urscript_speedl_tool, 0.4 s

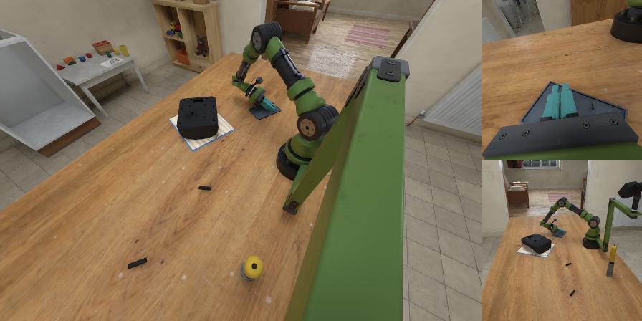R 163 515 710, 81 45 -38, -43 0 -90, 6. Camera 537, 0 81 59, 100 0 0

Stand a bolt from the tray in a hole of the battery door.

speedl(in_tool([0.047, 0.031, -0.059, 0.01, -0.15, -0.03]), a=5)
rq_move(255)
